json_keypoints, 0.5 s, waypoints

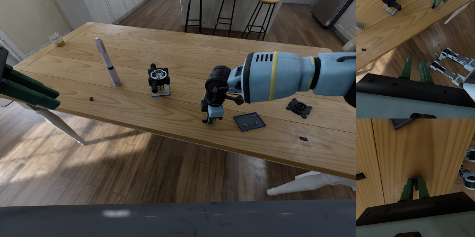R 540 -144 773, 1 -6 -100, -100 -5 -1, 14. L 404 256 1049, 21 -37 -91, -87 -50 0, 20. Base. Head -1 54. Camera 205 -1 1246, 59 -1 -81, -2 -100 0
{"right": {"points": [538.6, -137.4, 892.5, 556.7, -143.5, 772.8, 523.0, -145.1, 772.5]}, "left": {"points": [378.5, 299.9, 1157.2, 386.5, 245.9, 1048.5, 421.5, 266.1, 1048.5]}, "base": [0.0, 0.0, 0.000], "head": [-0.018, 0.943]}

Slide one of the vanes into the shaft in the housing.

{"right": {"points": [539.3, -130.9, 906.5, 556.3, -133.1, 786.9, 527.9, -135.9, 786.3]}, "base": [0.1, 0.1, 0.000]}
